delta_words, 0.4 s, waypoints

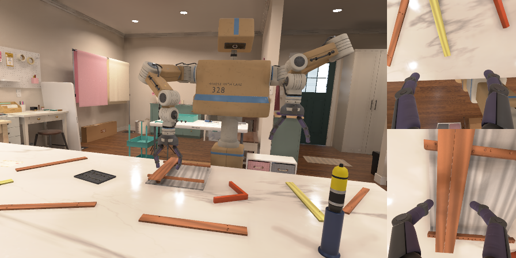R -105 335 1020, 0 100 0, 99 0 -14, 74, tips 0 -45 146, 0 46 147. L 414 177 970, 0 100 0, -97 0 24, 126, tips 0 75 146, 0 -74 147. Base. Camera 378, 1 16 99, 100 -4 0

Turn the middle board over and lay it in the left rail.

R left 3 up 35 ccw 1 open 11t500493500i500505500 L right 0 tipaway 0
